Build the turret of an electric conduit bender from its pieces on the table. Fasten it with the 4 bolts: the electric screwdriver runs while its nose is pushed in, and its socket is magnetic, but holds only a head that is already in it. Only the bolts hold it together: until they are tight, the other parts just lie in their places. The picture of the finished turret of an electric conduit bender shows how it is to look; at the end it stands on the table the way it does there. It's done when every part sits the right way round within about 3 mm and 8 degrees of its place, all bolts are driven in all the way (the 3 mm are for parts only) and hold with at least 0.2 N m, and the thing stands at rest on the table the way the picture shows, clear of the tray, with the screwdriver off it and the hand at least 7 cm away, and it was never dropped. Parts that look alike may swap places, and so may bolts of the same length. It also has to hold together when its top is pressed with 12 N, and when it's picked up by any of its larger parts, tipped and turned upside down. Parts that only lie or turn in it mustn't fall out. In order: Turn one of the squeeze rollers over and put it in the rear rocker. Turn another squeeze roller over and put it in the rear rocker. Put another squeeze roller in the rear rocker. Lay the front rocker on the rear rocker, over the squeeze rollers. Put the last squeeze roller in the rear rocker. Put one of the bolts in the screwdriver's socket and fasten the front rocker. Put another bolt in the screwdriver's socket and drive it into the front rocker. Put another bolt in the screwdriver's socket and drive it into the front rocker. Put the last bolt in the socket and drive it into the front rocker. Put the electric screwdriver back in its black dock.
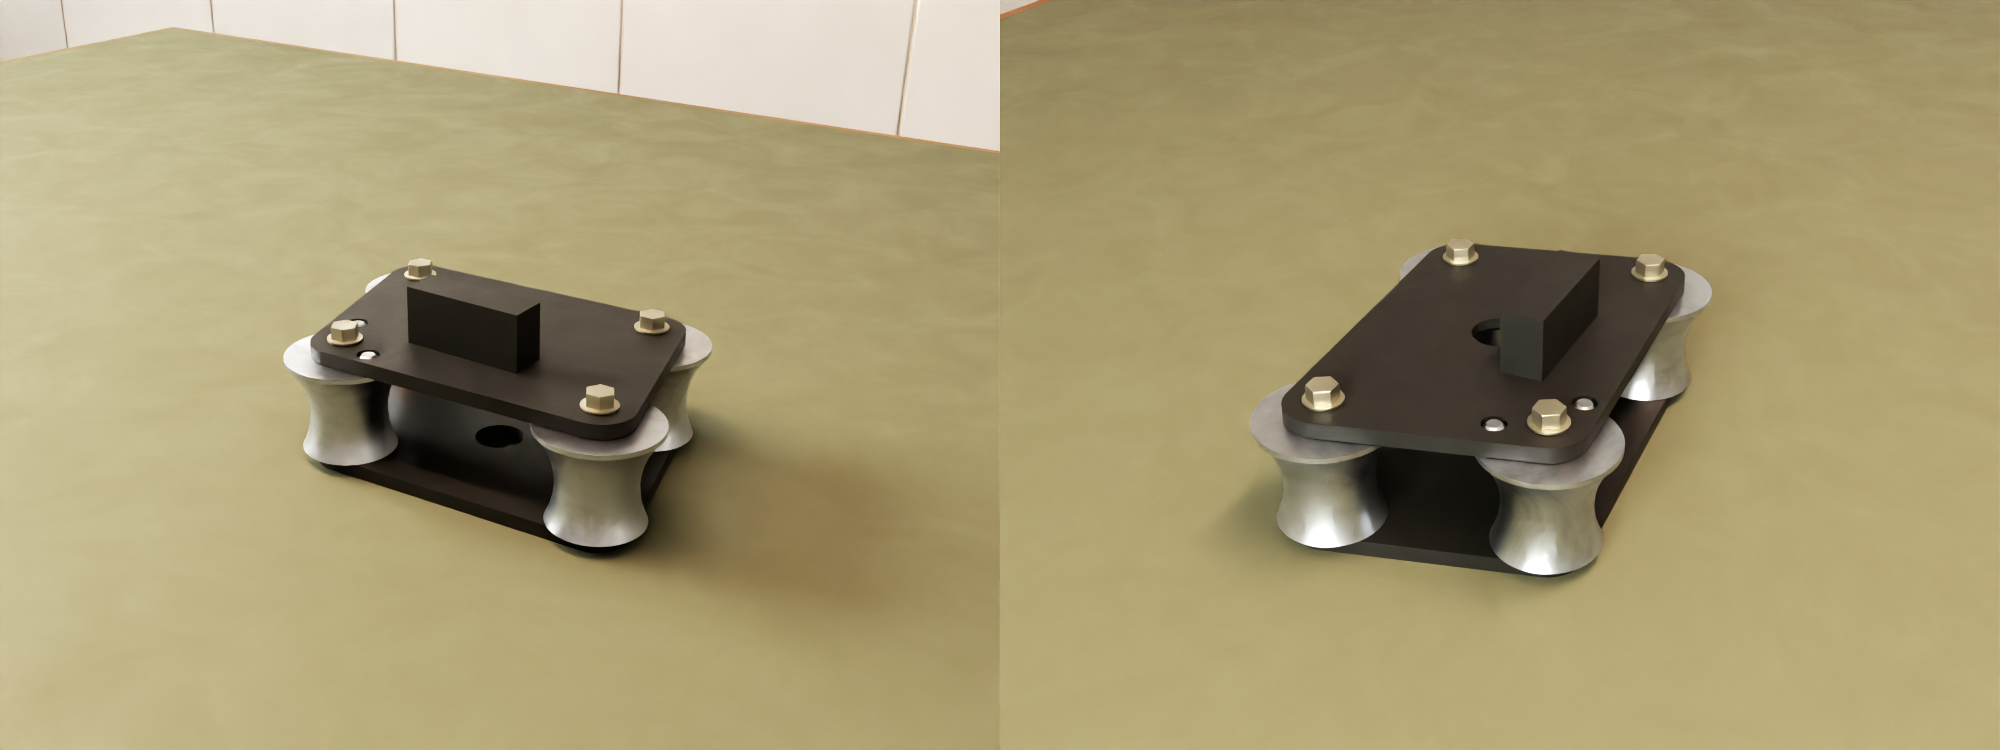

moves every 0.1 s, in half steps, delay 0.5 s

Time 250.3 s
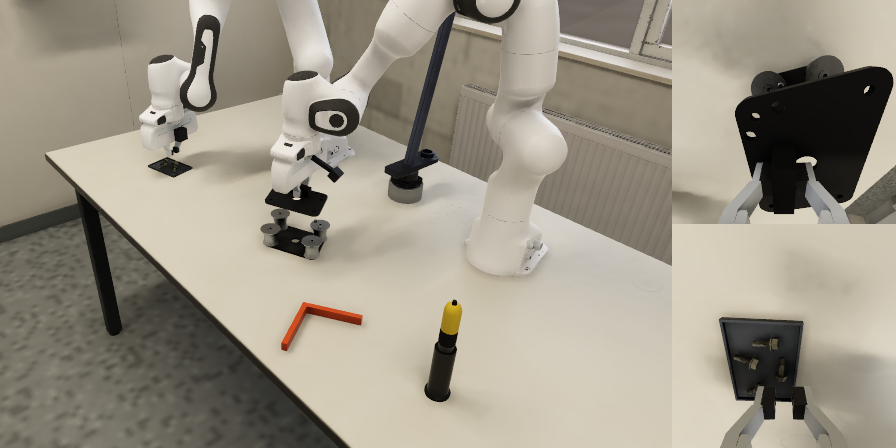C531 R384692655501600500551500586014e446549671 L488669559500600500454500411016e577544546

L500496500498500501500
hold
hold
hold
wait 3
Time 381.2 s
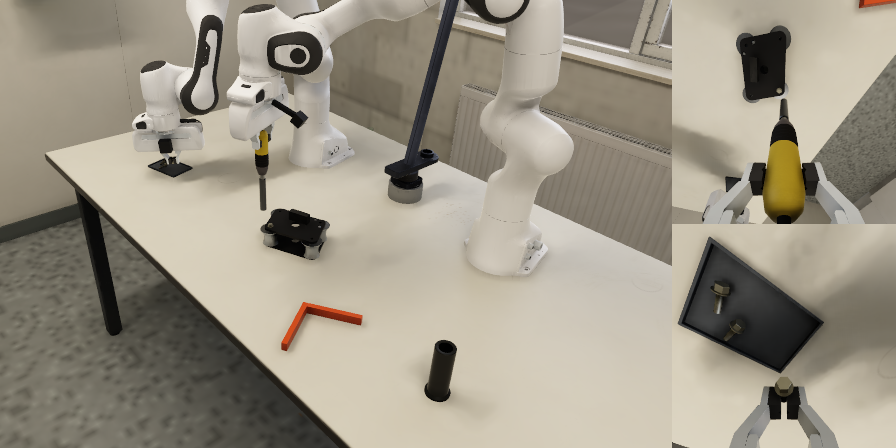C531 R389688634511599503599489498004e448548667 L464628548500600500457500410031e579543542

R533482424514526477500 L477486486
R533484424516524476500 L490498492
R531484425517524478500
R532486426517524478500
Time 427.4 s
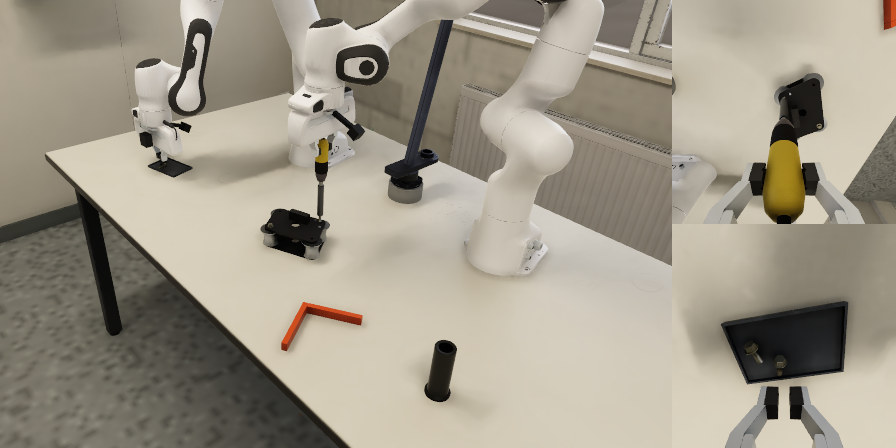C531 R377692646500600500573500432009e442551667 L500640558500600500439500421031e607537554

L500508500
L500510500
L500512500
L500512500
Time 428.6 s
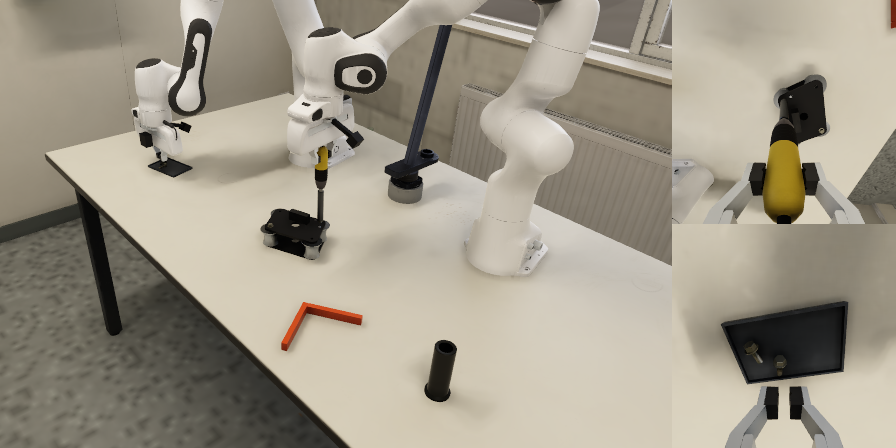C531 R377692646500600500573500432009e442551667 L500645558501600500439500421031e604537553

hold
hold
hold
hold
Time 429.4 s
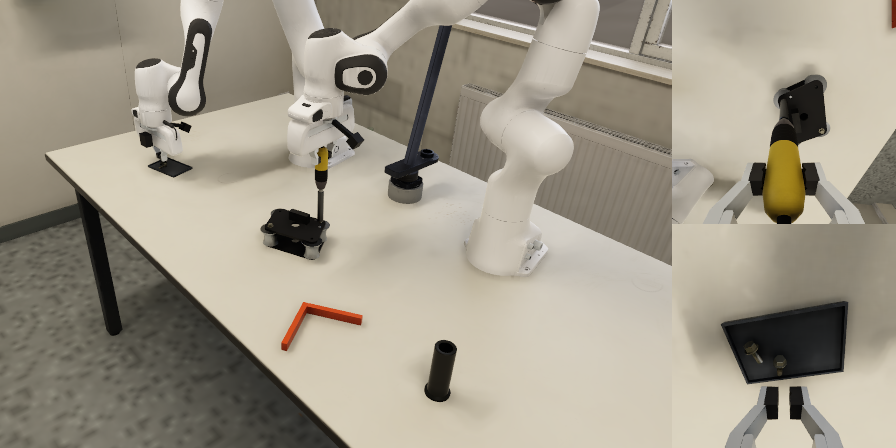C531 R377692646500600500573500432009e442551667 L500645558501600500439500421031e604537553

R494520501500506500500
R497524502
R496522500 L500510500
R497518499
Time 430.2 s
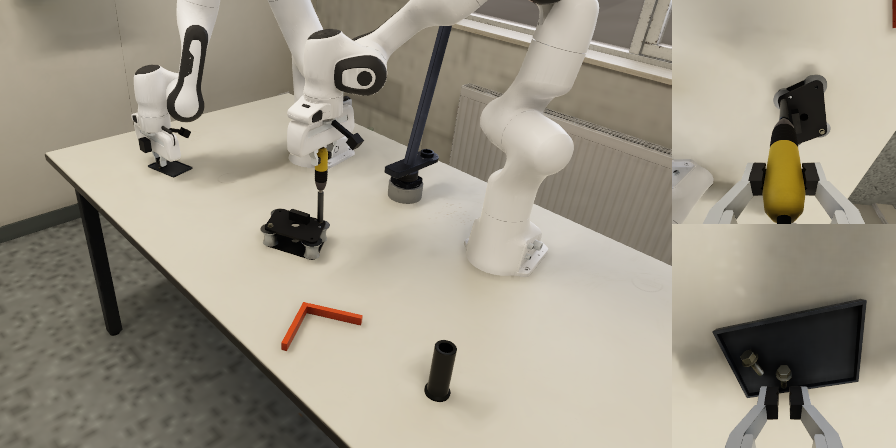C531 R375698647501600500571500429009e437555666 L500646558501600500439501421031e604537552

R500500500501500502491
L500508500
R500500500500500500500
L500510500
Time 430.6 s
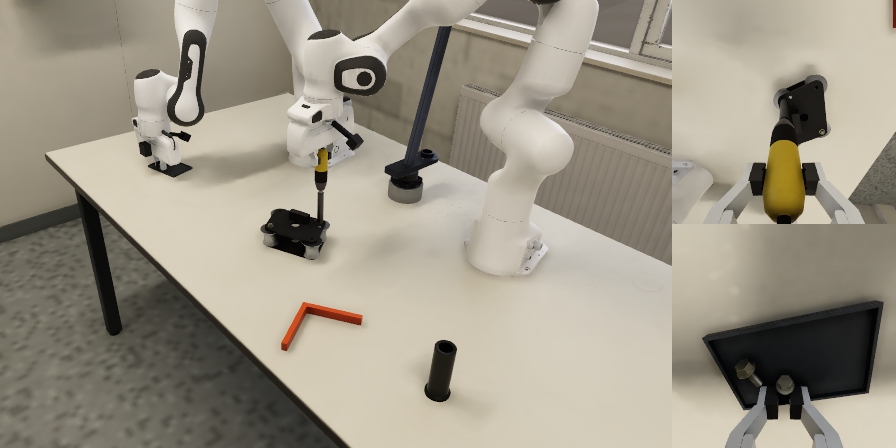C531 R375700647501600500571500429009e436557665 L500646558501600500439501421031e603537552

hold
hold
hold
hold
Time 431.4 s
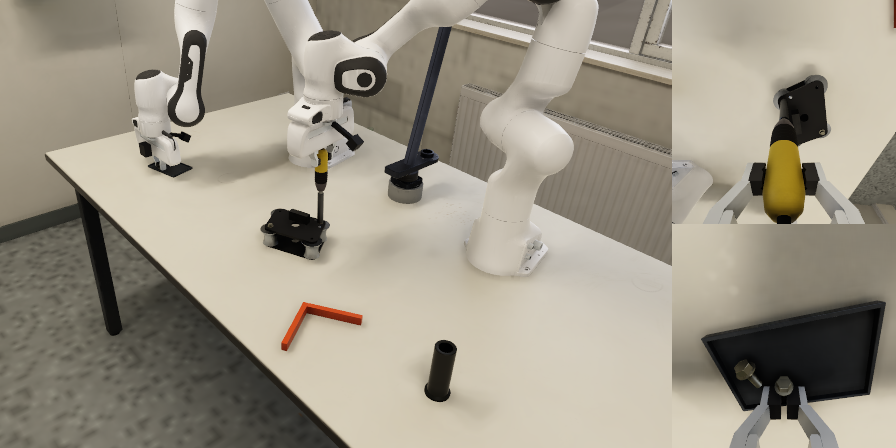C531 R375700647500600500571500429004e436557665 L500646558501600500439500421031e603537552

hold
hold
hold
hold
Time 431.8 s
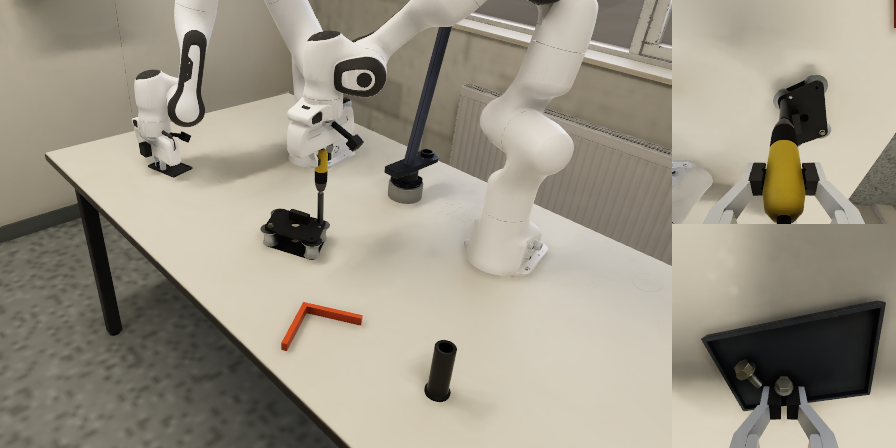C531 R375700647500600500571500429004e436557665 L500646558501600500439501421031e603537552

hold
hold
hold
hold
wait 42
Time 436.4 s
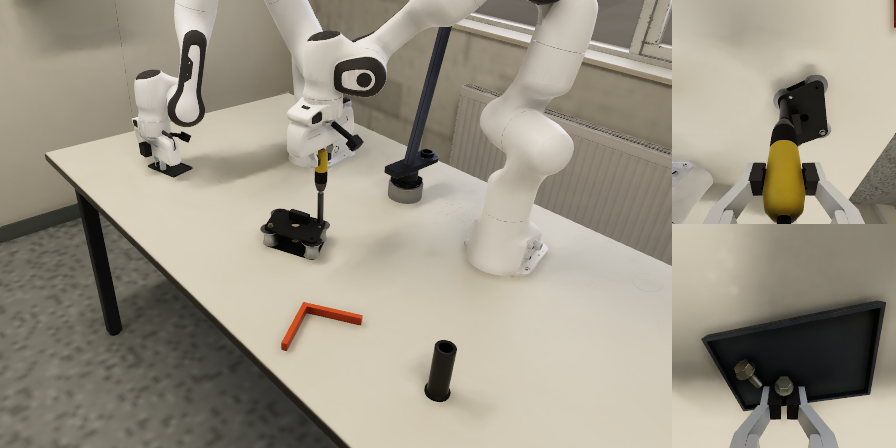C531 R375700647500600500571500429004e436557665 L500646558501600500439501421031e603537552

R500498500 L502506499
R502488499 L503494501
R504476495501502497500 L500474500
R506460487500506493500 L496452500
R512448474499508487500 L486428499
R517442459498514478500 L473416498
R524446443499518472500 L460412496
R532454429499520468500 L447416495
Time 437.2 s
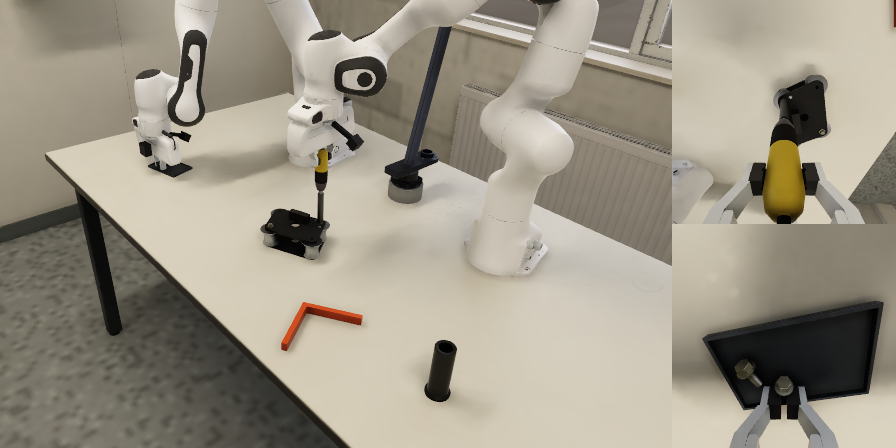C531 R375699647500600500571500429004e438555666 L500645558501600500439500421031e605537553

R539460418501520467500 L438420494
R544468414502520466500 L429430495500496500500
R546470411502520466500 L422438496498492501500
R545476413502520466500 L416448497498488501500
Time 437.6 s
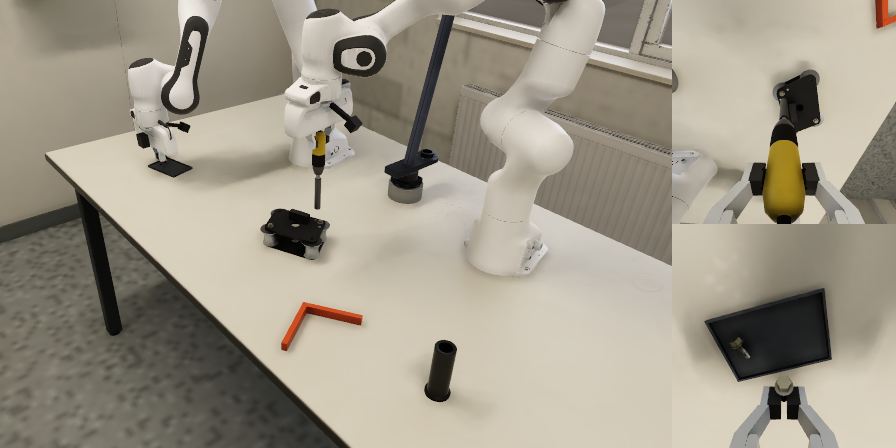C531 R378689640512599499564492423004e445550666 L496631558500600500439500421031e608537553

R545480413504518465500 L408454495501482502500
R546482418506518464500 L404466493501478502500
R548482417506518464500 L401480492500474500500
R548484417507518465500 L403498494500474500500
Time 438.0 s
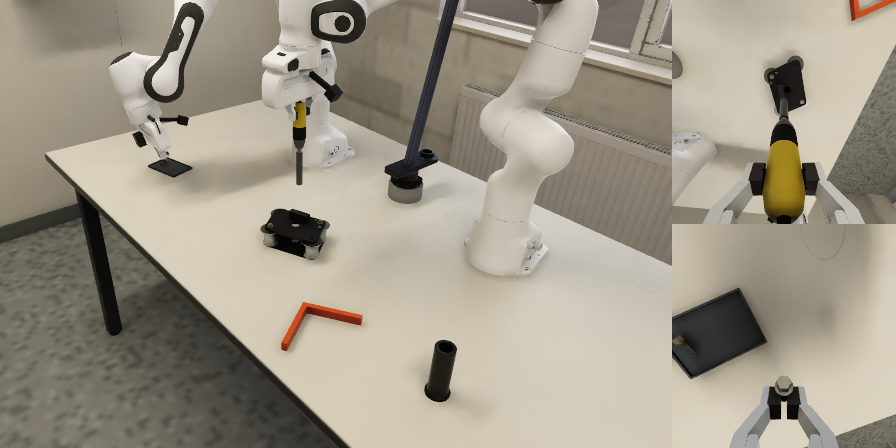C531 R386680624533594497548480415004e446550662 L483615556500600500440500420031e598537550

R549486416509516464500 L408512491501476502500
R549484416509514464500 L424526491501478502500
R552484416509514464500 L441534492501482502500
R555486417511514465500 L466532498498488501500
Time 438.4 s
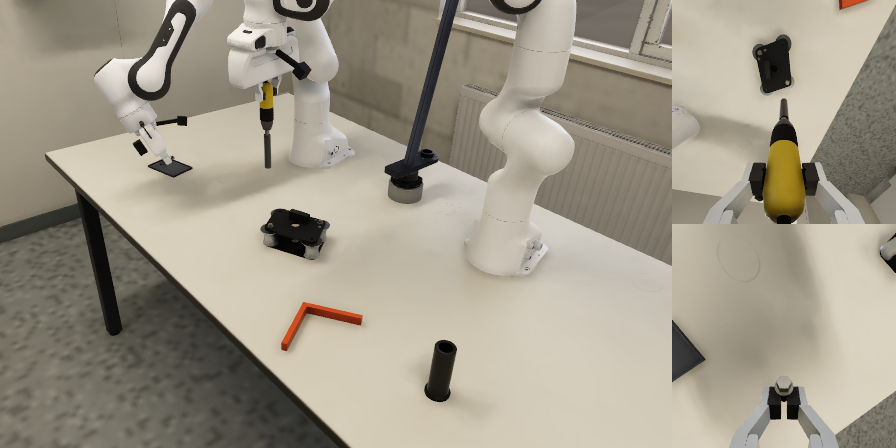C531 R396676606554584494530474408004e443553657 L464606555500600499452500412031e580542544

R557490418513514464500 L486524499498494501500
R559490417513512464500 L497510502
R560490418513512464500 L498504501501500502500
R562492422513510464500 L500498500
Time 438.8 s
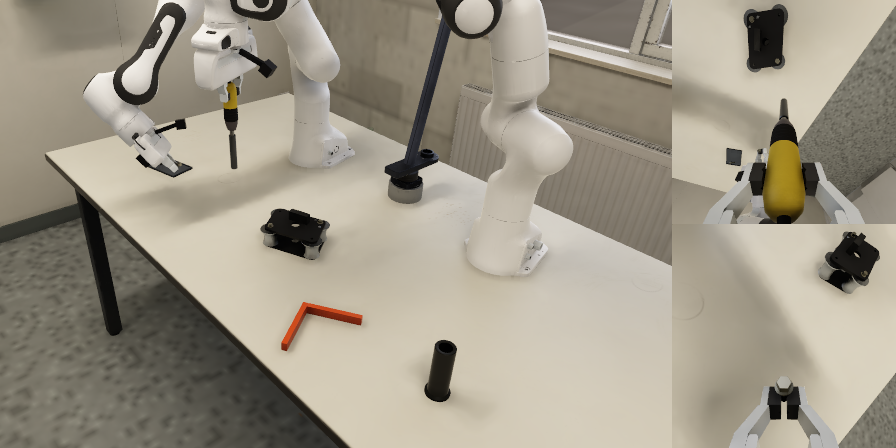C531 R406672589572569492513475404004e438559652 L446610553501600500469500405031e564551540

R564494428513510464500
R567494438514508466500
R569492448513506471500
R569494463510506478500
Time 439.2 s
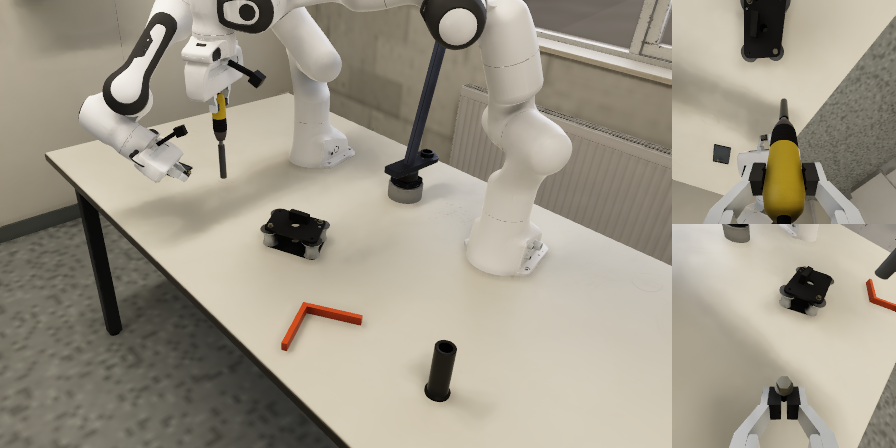C531 R418670572586550490499483401004e433567645 L443614553500600499473499404031e562552540

R564496475505504485500
R545498489502502492500
R527498495
R512500500
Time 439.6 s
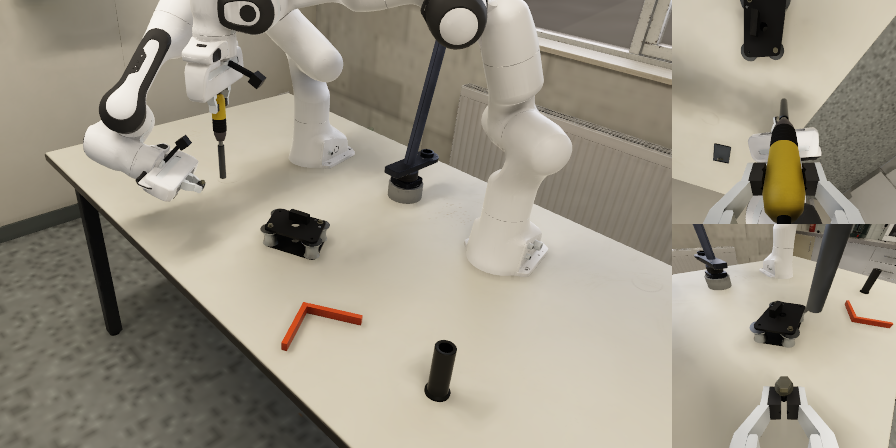C531 R432668558595530489490496401004e431575639 L443614553500600500473499404031e562552540

hold
R500502500
hold
hold
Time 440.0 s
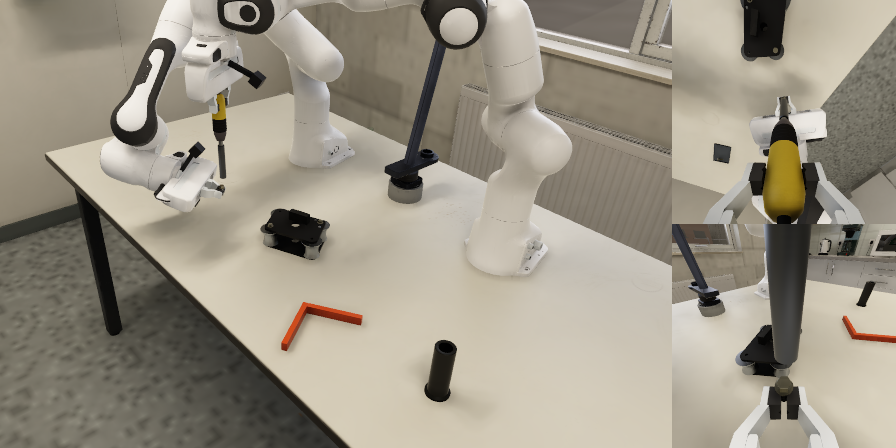C531 R443667553597521488488500401004e432575637 L443614553500600500473500404031e562552540

hold
hold
hold
hold
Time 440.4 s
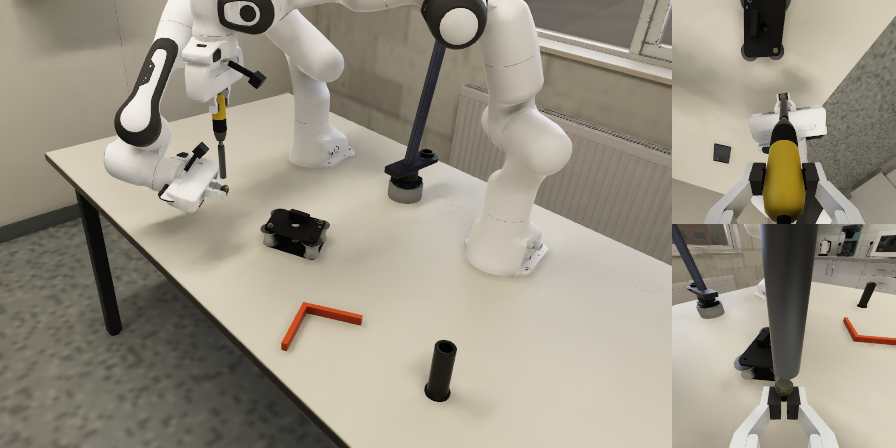C531 R444667553597521488488500401004e432575637 L443614553500600500473500404031e562552540

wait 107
L500500500
L501504502500498500500
L503510501
L504516500500496500500
L504518500500496500500
L503520501500496500500
L503518501500500500500
L502512499500506500500
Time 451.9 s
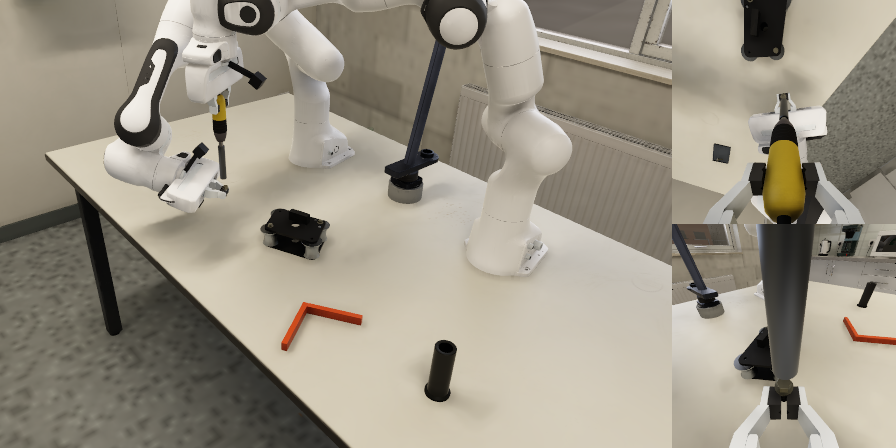C531 R444667553597521488488500401004e432575637 L443615553500600500474500404031e562552540

L500508500500510500500
R500498500 L500506500500514500500
L500506500500514500500
L502506499
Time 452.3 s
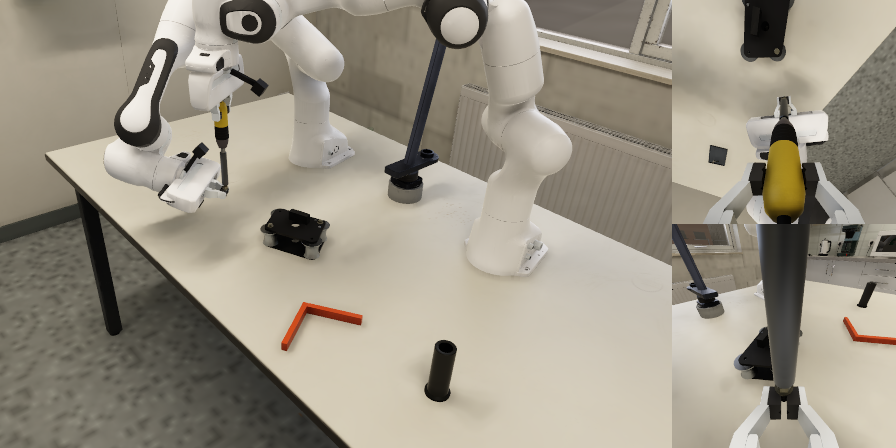C531 R444667553597521488488500401004e432575637 L444620553500600500476500403031e562552540

R500498500 L500504500500498500500
L500500500500494500500
L500500500500494500500
hold
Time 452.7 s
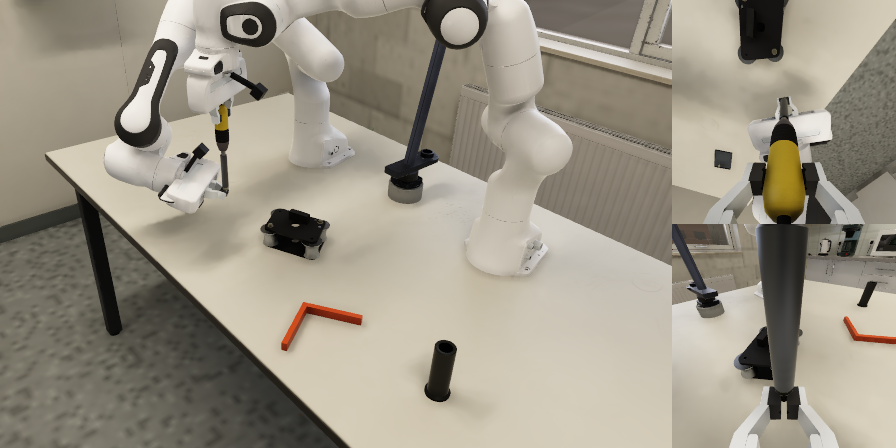C531 R444667553597521488488500401004e432575637 L444621553500600500467500406031e562552540

hold
hold
hold
hold
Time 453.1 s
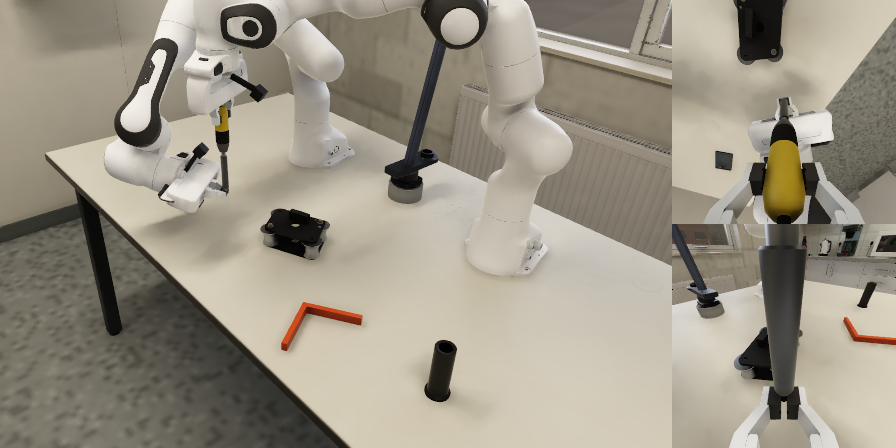C531 R444667553597521488488500401004e433574637 L444621553500600500469500405031e562552540

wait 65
R500500500500500500517
hold
hold
hold
R498500501 L502498499
R492498502 L510498501
R482496504 L524496504
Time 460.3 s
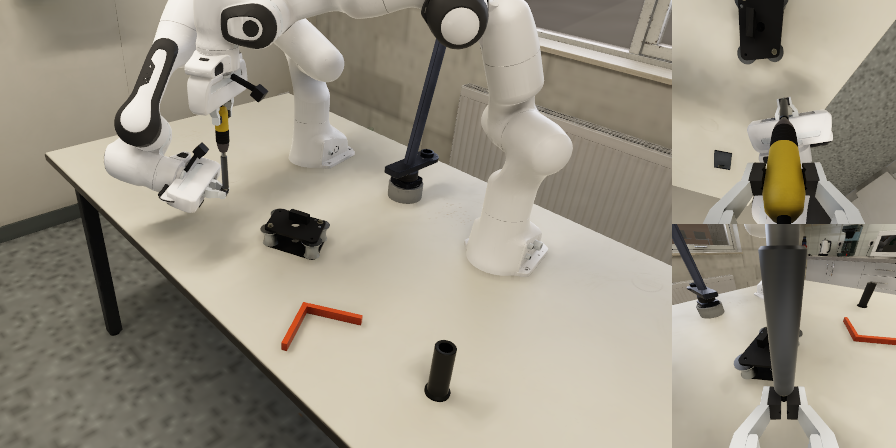C531 R444667553597521488488500401019e433574637 L444621553500600500469500405031e562552540

R464494510496498505500 L546496514
R448492518493496511500 L567500522
R434492531487496517500 L582506534
R433496544483494522500 L589512546
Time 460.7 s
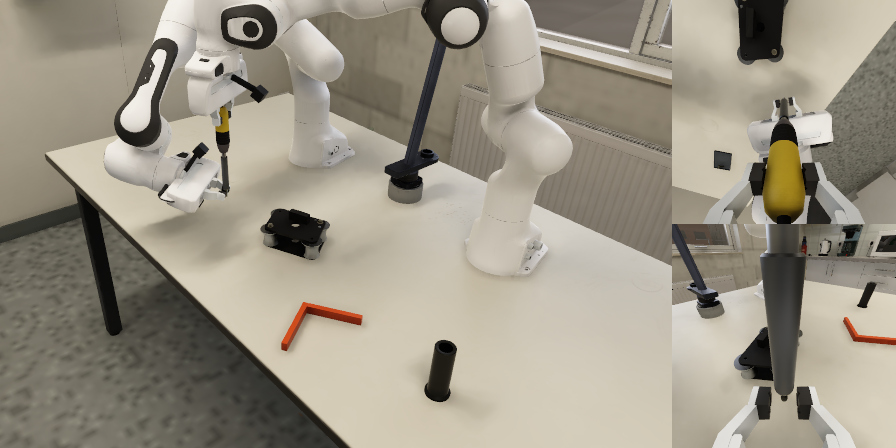C531 R444667553597521488488500401021e432574637 L445622553500600500470500405031e563552540

R436500553479492527500 L587526554
R443500556480490529492 L579540552
R448500565481490530500 L557552540
R453498569481488530500 L532554525
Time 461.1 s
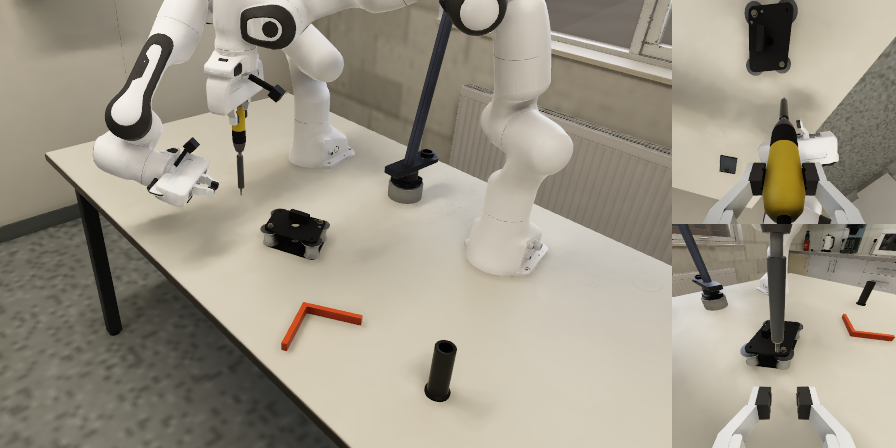C531 R434666557596527489490494401021e431574640 L457622558499600500470500405031e574545543

R453500573481488530500 L512546512501500497500
R458506573483486529500 L504532507
R457510571484484531500 L499514503
R457512568486484530500
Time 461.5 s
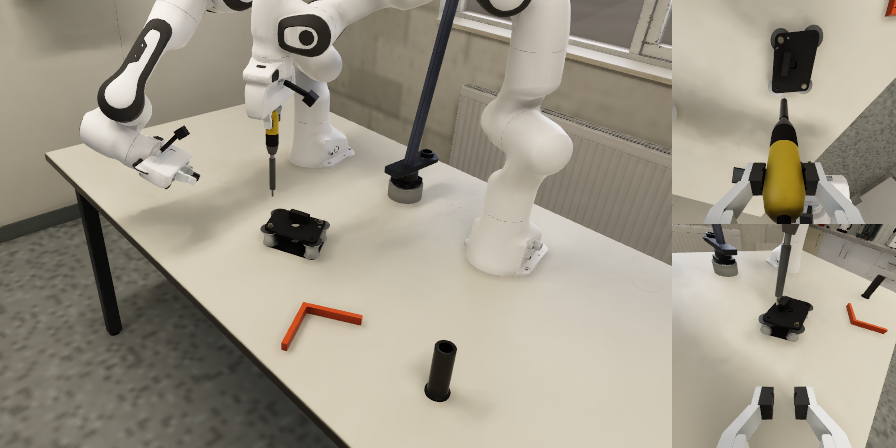C531 R421666569589544490499478402013e434567646 L473630568499600499469499405031e585540548

R459512570486484530500
R461514571487482529500 L500498500
R460510572487480529500
R455508572487480529500
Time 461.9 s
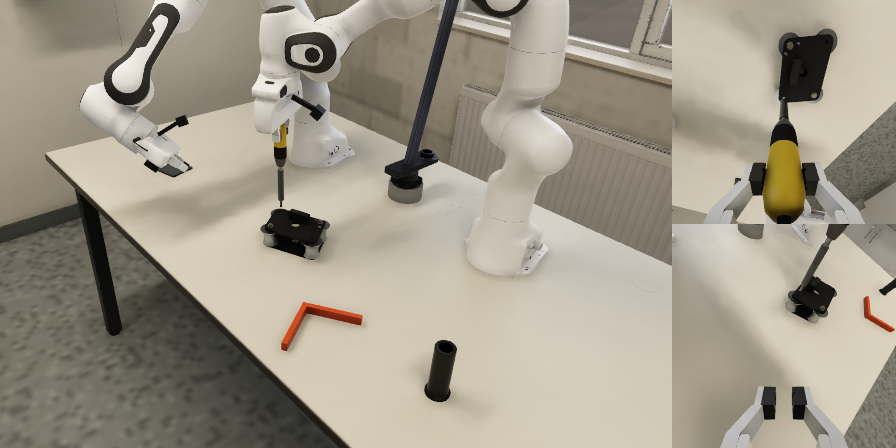C531 R412667584579561490515466407013e438559652 L475638570500600500470500405031e583541547

R455510572488480531500
R460516572490480530500
R461516573492478529500
R459516575492478529500
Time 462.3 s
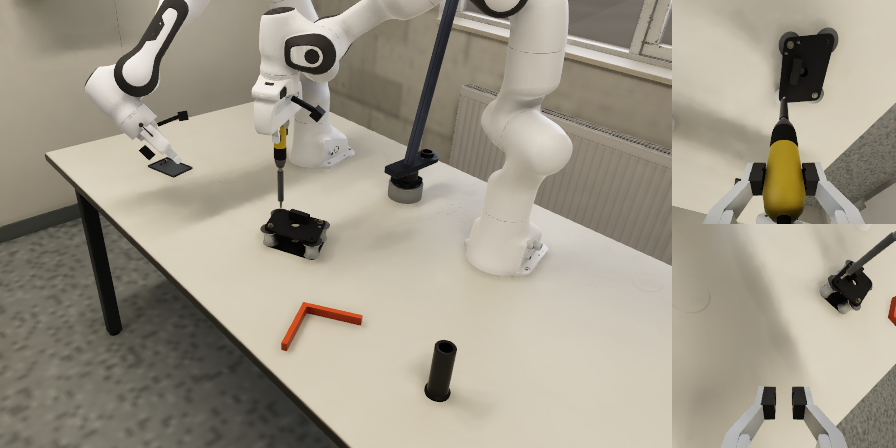C531 R403669599566575492534461415013e443553657 L475638570500600500469500405031e583541547

R458518577492478529500
R462518575493478528500
R467518572496476528500
R470518570496476528500
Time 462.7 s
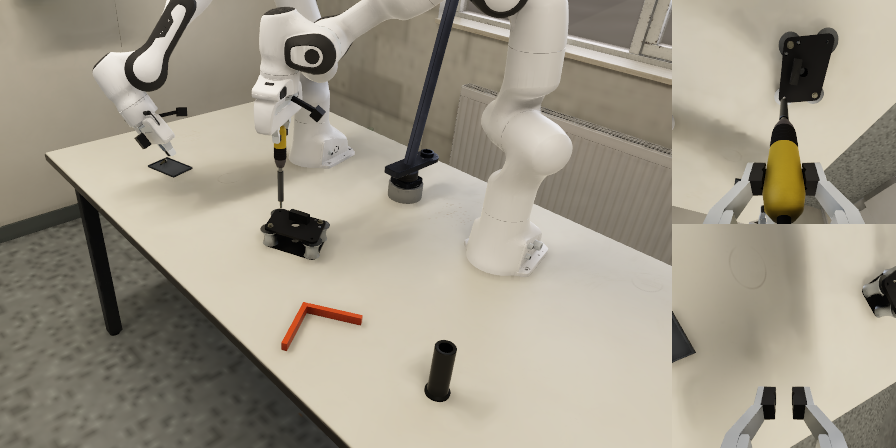C531 R394672614550586494555463425013e447549662 L475638570500600500469500405031e583541547

R471524572496476528500
R470530573498476527500
R470538570501476528500
R472542564501476528500
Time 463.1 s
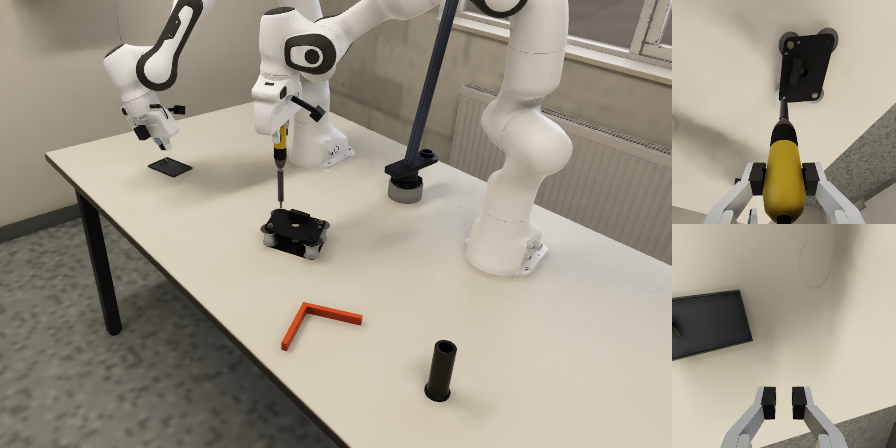C531 R386676630533594496573472438013e450547666 L475638570500600500469500405031e583541547

R477546550500480523500e467516515
R483548534502484518500
R492542517502490511500
R495530508501494506500
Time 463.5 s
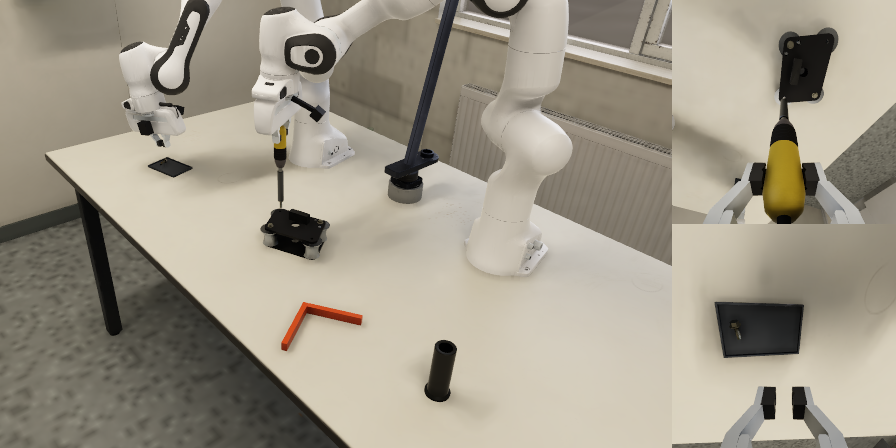C531 R380682645515599499588486454013e450547669 L475638570500600500469500405031e583541547

R498516501
hold
R500502500
hold
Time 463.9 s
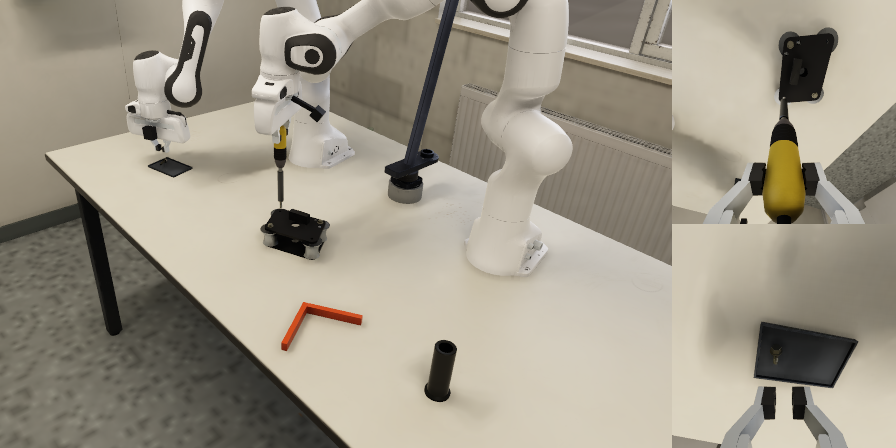C531 R376691653502600500594498465013e443550671 L475638570500600500469500405031e583541547

hold
hold
hold
hold
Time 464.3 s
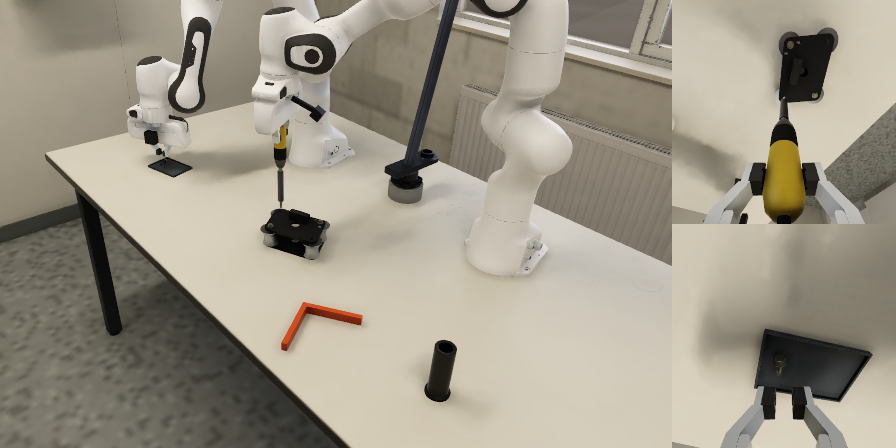C531 R375693654500600501594500466013e441552671 L475638570500600500469500405031e583541547

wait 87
L500500500
L500502500
L500504500
L498504501
L497506499
L497506499
L498506501
hold
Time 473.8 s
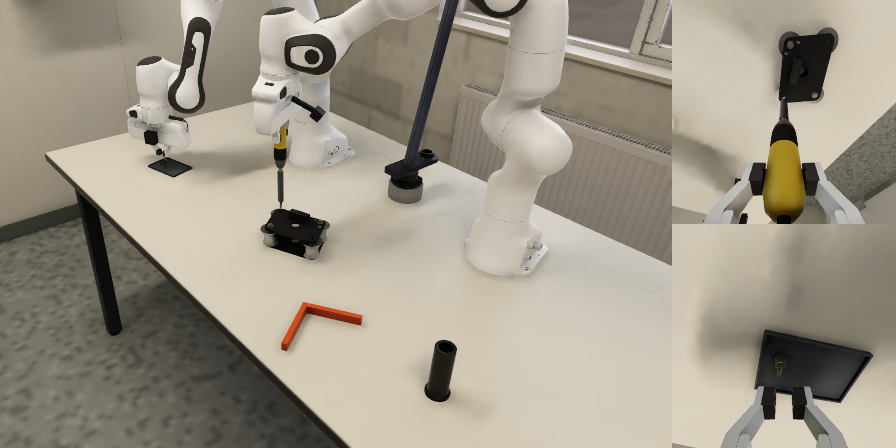C531 R375693654500600501594500466013e441552671 L475638570500600500469500405031e583541547

hold
hold
hold
hold
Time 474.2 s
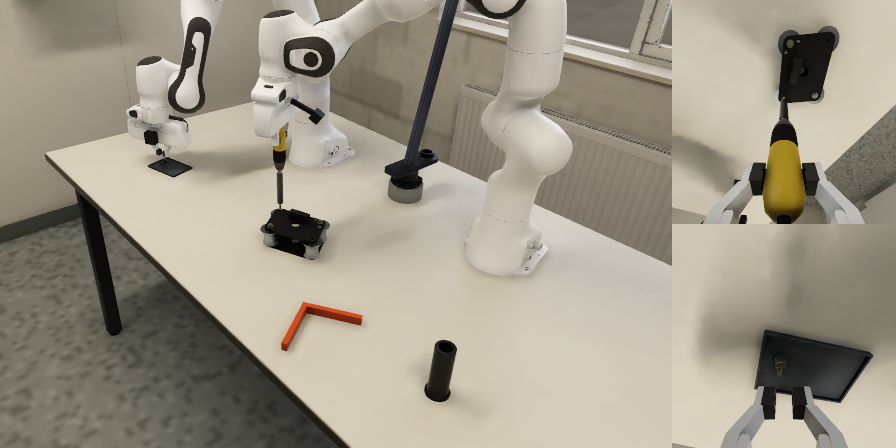C531 R375693654500600501594500466013e441552671 L474640570500600500469500405031e582542547

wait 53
L500500500
L500506500
L500510500
L500512500
L500512500
L500512500
L500512500
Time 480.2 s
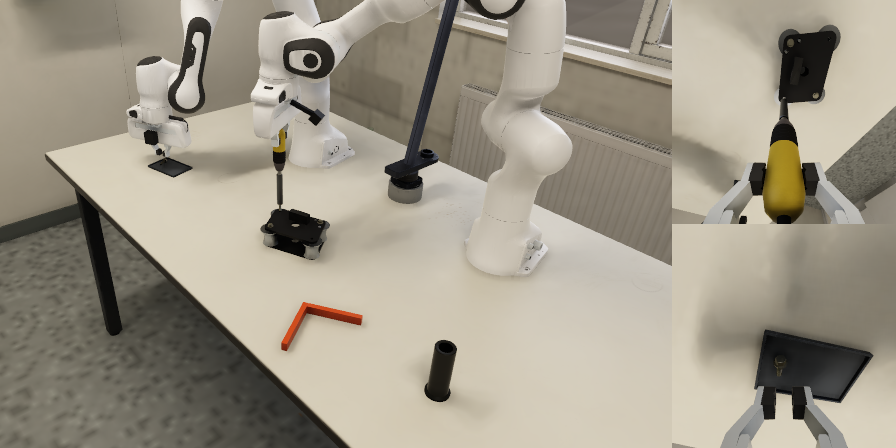C531 R375693654500600501594500466013e441552671 L474640570500600500469500405031e581542547

L500512500
L500510500
L500510500
L500510500
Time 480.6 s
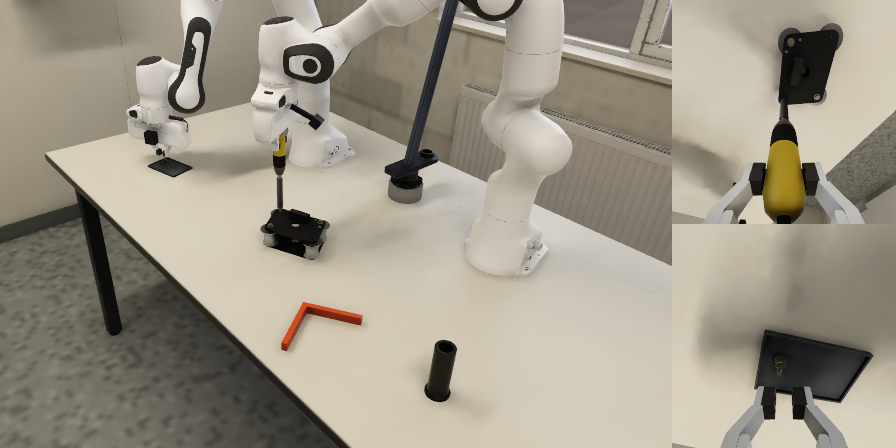C531 R375693654500600501594500466013e441552671 L474643570500600500469500405031e580542546

hold
L502510499
hold
L502510499
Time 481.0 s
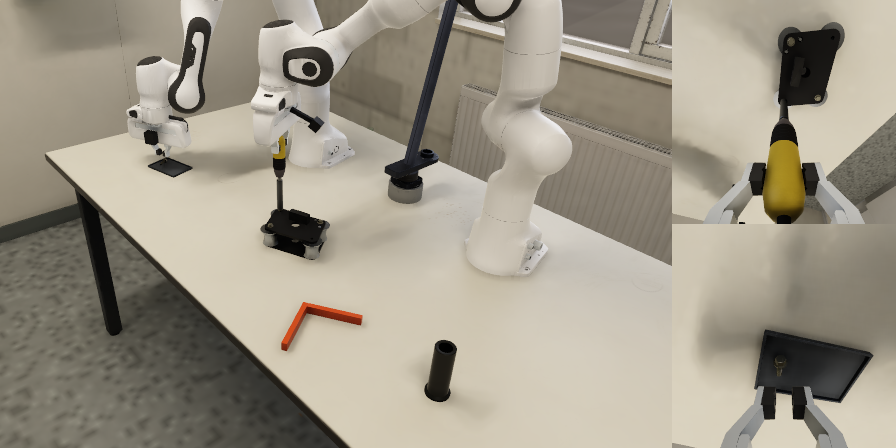C531 R375693654500600501594500466013e441552671 L474644570501600500469500405031e579542546

L500510500
hold
hold
hold
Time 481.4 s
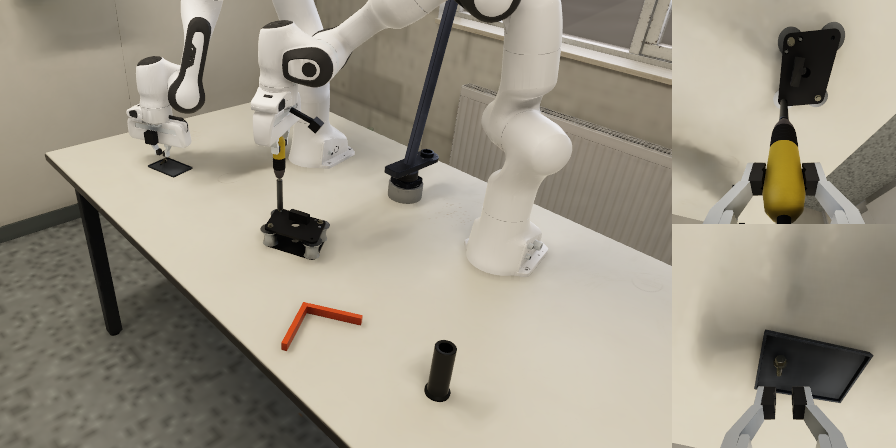C531 R375693654500600501594500466013e441552671 L474645570501600500469500405031e579543546

hold
hold
hold
R500500500500500500496 L502510499
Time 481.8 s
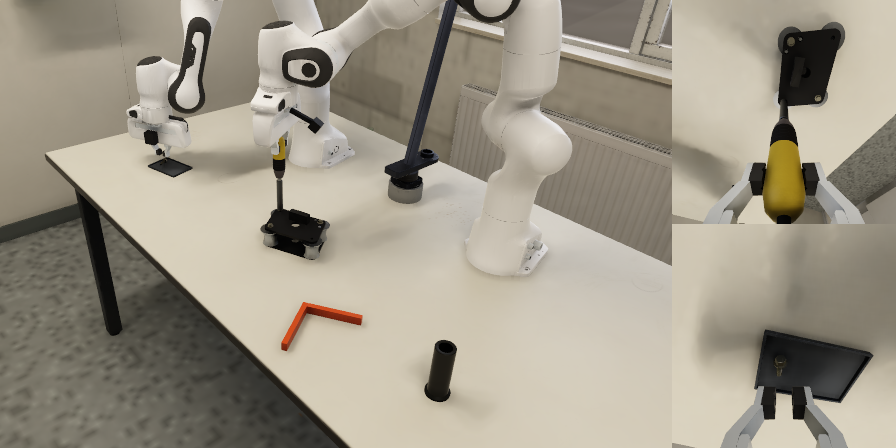C531 R375693654500600501594500466013e441552671 L474645570501600500469500405031e579543546

R500504500498504501500
R497510499498506501500 L500510500
R496518500500510500500 L500510500
R493520500500510500500
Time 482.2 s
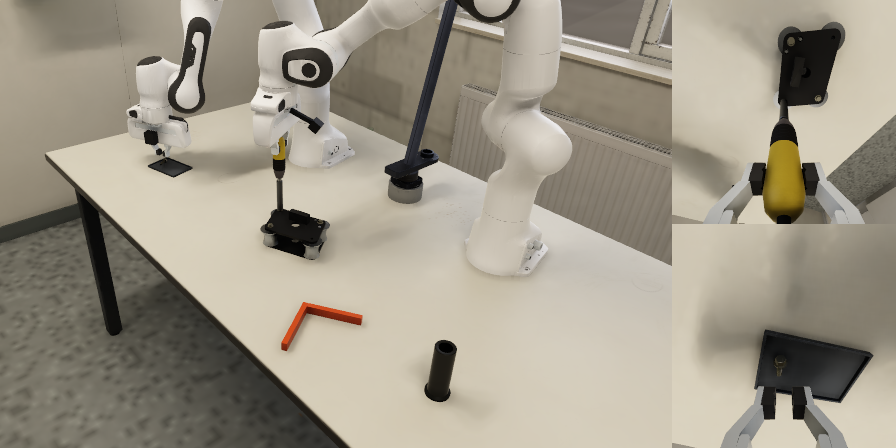C531 R375693654500600501594500466013e441552671 L474645570501600500469500405031e579543546

R496522500500508500500
R497520499501506502500
R500516500 L502510499
R500514500
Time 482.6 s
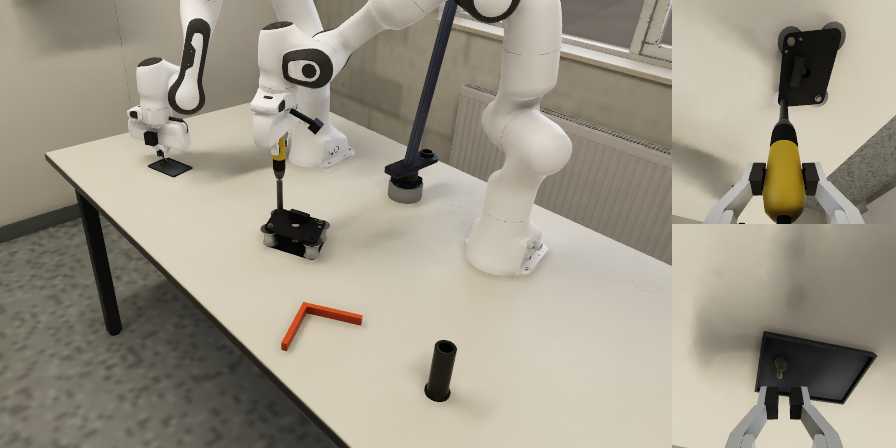C531 R375695654500600500593500462009e440553670 L474646570501600500469500405031e579543546

R498510501
R500508500
L500510500
R502500499500500500491
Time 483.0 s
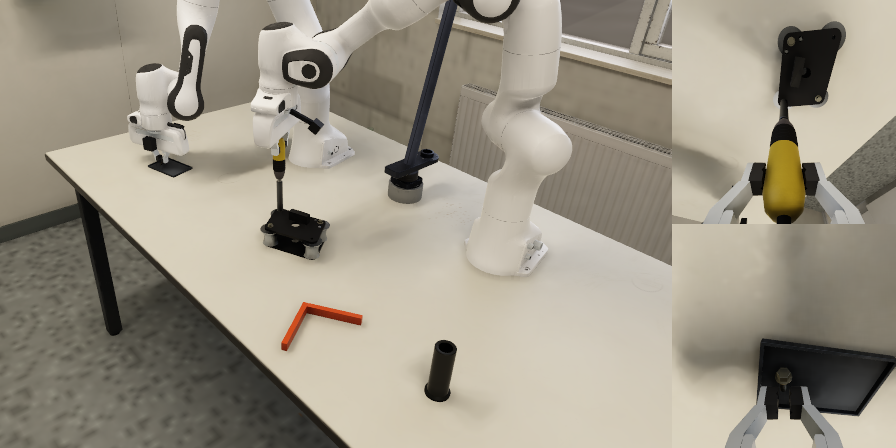C531 R374699654500600500591500458009e436556669 L474646570501600500469500405031e579543546

hold
R500500500
L502510499
hold
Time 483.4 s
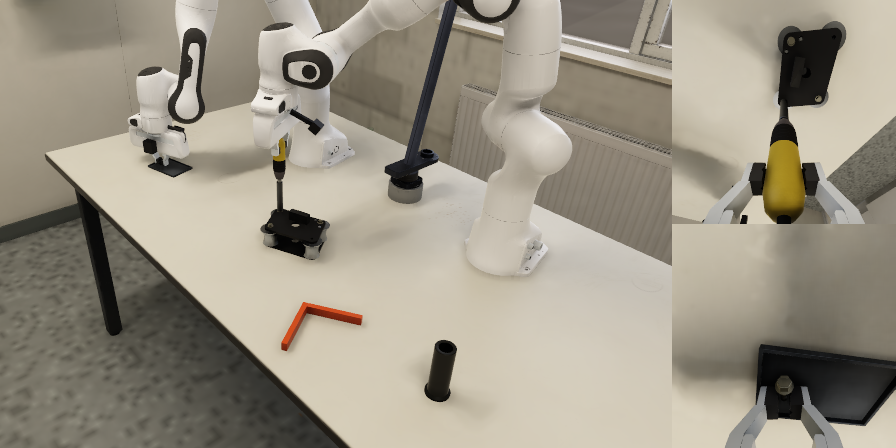C531 R374700654500600500591501458009e435557669 L474646570501600500469500405031e578543546

hold
hold
L500510500
hold
